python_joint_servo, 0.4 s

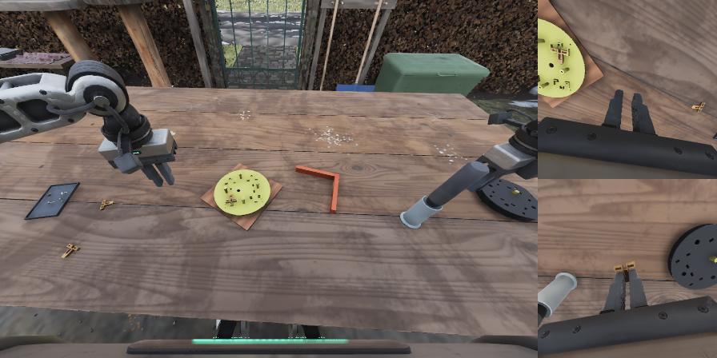R joints 88 84 -92 91 -91 86 -7, 387 -508 83, 0 -2 -100, 23 -97 2, 8. L joints 88 62 -88 118 -91 91 -112, 385 245 107, 1 0 -100, -19 98 0, 15. Torso joints 322. Base. Head 0 50. Camera 117 0 431, 64 0 -77, 0 -100 0
right.servo_j([1.527, 1.473, -1.601, 1.588, -1.597, 1.498, -0.120])
right.gripper.move(0.008)
left.servo_j([1.539, 1.074, -1.533, 2.066, -1.591, 1.581, -1.962])
left.gripper.move(0.015)
torso.move(0.322)
base.move(0.000, 0.000, 0.000)
head.move(0.000, 0.874)

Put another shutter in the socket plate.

right.servo_j([1.536, 1.258, -1.560, 1.609, -1.628, 1.561, 0.123])
right.gripper.move(0.005)
left.servo_j([1.538, 1.073, -1.534, 2.065, -1.590, 1.581, -1.962])
head.move(-0.001, 0.872)
